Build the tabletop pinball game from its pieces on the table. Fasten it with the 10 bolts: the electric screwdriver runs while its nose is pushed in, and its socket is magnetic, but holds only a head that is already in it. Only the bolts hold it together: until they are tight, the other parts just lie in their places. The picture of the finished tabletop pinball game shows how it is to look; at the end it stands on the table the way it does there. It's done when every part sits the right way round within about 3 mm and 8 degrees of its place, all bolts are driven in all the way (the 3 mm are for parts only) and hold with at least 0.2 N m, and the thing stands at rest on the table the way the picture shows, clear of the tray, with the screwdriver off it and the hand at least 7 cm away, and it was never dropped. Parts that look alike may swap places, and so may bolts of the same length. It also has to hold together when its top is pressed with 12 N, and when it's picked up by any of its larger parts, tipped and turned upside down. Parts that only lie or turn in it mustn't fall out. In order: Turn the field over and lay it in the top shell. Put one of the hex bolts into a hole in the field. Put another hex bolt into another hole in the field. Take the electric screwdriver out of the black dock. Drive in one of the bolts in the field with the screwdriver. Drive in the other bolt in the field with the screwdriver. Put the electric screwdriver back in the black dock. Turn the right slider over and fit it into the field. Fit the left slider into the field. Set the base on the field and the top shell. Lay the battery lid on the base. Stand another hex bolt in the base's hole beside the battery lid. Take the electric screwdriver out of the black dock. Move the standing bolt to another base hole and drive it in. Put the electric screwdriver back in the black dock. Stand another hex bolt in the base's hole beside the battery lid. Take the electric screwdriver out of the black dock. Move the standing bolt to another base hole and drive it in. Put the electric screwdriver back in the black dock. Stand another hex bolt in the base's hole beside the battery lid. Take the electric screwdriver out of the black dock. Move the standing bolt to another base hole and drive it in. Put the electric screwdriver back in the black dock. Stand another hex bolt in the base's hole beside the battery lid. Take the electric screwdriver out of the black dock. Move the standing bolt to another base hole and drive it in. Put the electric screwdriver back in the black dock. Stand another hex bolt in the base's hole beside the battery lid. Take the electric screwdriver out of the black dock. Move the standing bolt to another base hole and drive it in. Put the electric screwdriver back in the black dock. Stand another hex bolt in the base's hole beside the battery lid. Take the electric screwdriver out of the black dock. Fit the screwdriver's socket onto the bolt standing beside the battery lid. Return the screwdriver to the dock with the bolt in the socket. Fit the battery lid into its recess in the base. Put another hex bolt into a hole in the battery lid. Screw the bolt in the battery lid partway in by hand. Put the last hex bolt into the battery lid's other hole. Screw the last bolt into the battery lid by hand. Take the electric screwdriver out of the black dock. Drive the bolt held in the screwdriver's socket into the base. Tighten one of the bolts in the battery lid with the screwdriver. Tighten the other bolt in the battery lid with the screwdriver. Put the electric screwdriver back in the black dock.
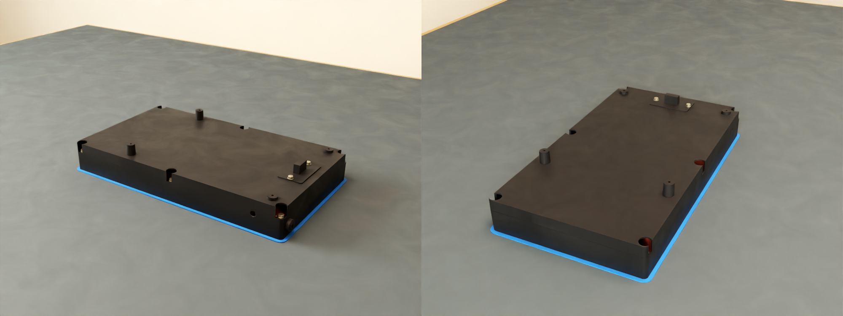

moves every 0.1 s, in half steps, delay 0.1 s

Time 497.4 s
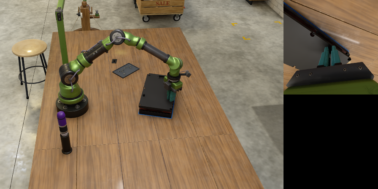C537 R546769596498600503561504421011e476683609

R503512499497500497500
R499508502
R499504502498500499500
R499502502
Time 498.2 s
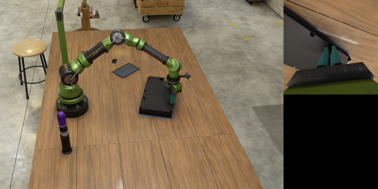C537 R546772596501600501561500421011e476684610

R498502499
R499502497
R501500496
R503500499
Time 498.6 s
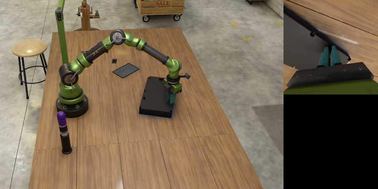C537 R546772595500600501561501420011e476684610

R504500501
hold
R501500503
R499500504
hold
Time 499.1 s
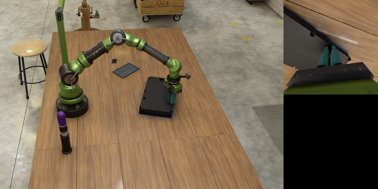C537 R547772595500600501561501420011e476684610

R497500503
R497500501
R498500499
R501502498
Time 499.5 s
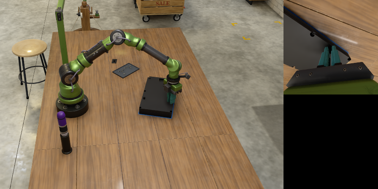C537 R546772595501600501561500420011e476684610

hold
R503500499
hold
R504500501
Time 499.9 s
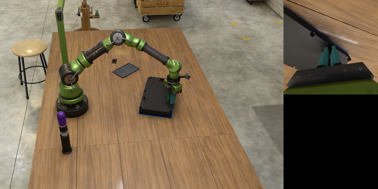C537 R546772595500600501561501420011e476684609

R501500503
R499500504
hold
R497500501
R496500501
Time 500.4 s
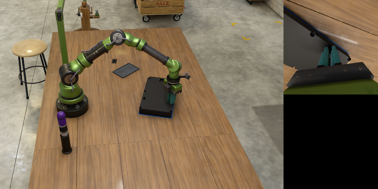C537 R546772595500600501561500420011e476684610

R496500499
R499502497
R501502498
hold
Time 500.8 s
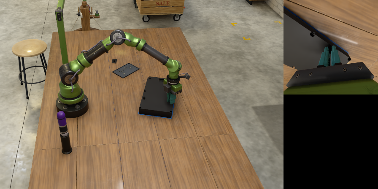C537 R546772595500600501561501420011e476684610

R502500501
R501502503
hold
R499502504
R497502503
R496502501
R496504499
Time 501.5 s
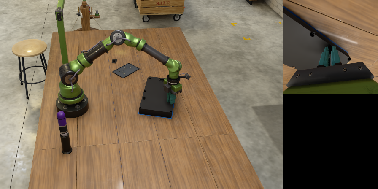C537 R546772595501600501561500420011e476684610

R497504497
R499504496
R501504498
hold
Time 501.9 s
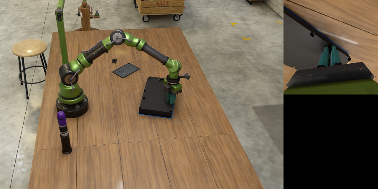C537 R546772595501600501561501420011e476684610

R500504500
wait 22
R500504500500500500515
R500504500500500500511
R500502500
hold
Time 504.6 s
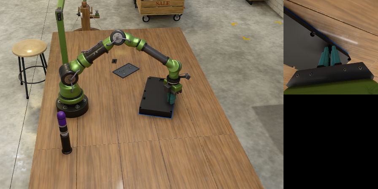C537 R546772595500600501561501420011e476684610

hold
hold
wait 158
R500496500
R500482500
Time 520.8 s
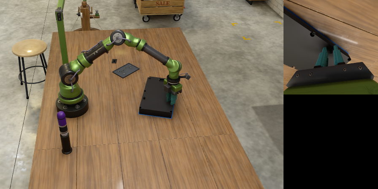C537 R546772595500600501561501420022e476684610

R498466506500500500508
R488462525500496500500
R473464546500492500500
R458474566500488500500
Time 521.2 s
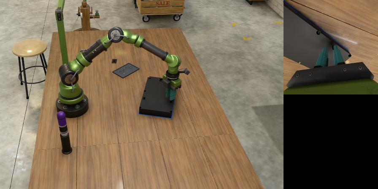C537 R544766599500600501562501422023e474681610

R449482578500484500500
R444486583499484502500
R442486582499484502500
R440490581500482500500
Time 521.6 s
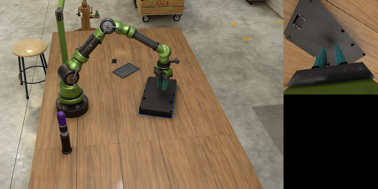C537 R533761616500600501571501429030e463673617

R439494579500482500500
R436496580499482502500
R436498582499482502500
R433498583500480500500
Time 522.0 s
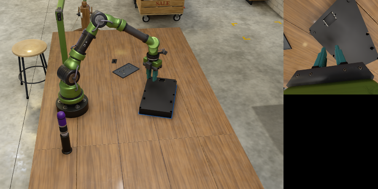C537 R519760634500600501580500440030e452667622

R432498581500480500500
R435498578500480500500
R439498579502480501500
R439500579501480503500
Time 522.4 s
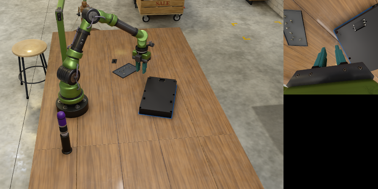C537 R504760651501600501588500453030e442664625

R438500581499480502500e479498512
R439502583500480500500e487500508
R439502585500480500500e493502508
R439506585500480500500e498506514
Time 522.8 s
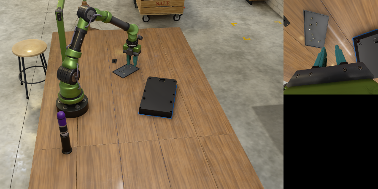C537 R490760669500600500594500467030e437663628

R439508585500480500500e500512519
R439512585500482500500e505516525
R442516582500482500500e508522528
R446520577502482501500e509524530
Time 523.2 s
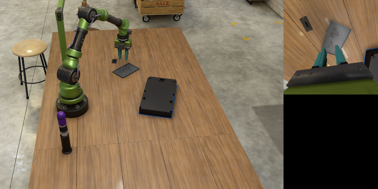C537 R477762688500600500598500481030e437666632

R447524571502484501500
R450526564500488500500e507528532
R458528552500490500500
R472532535502492501500
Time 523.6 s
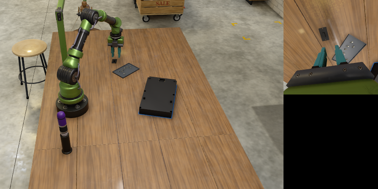C537 R465767703500600500600500492030e439672639

R481534521
R491530510
R497522501
hold
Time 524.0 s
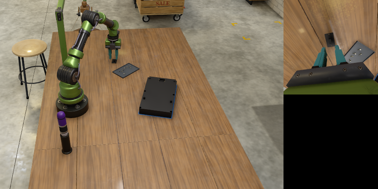C537 R462774707500600500600500495030e439676644

R502502501
R502500501
hold
hold
hold
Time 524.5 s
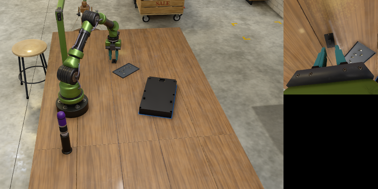C537 R462775707500600500600500495030e439677644

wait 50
R499502502500498500484
R501506511e511512504
R501512521500500500500
R504520527500502500500e515528518
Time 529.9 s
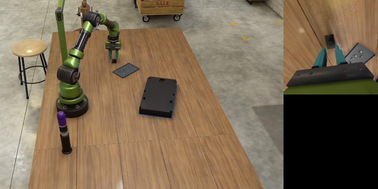C537 R462776708500600500600500495023e440678645

R503522524
R502520513
R499516502
R499512497
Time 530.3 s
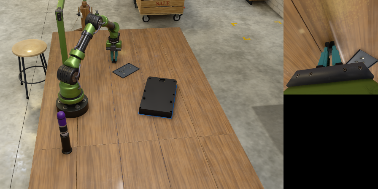C537 R462780712500600500600500495014e442683648

R501508498
R500504500
R500502500
hold
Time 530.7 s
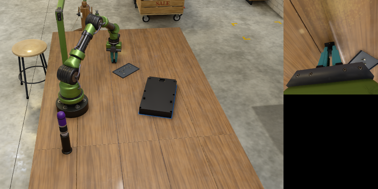C537 R462782712500600500600500495014e442683649

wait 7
R500498500
R500496500500500500496
hold
hold
R500500500500500500497
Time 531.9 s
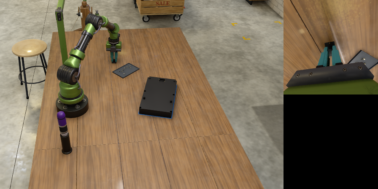C537 R462781712500600500600500495010e442683648

hold
hold
hold
R500500500500500500497
hold
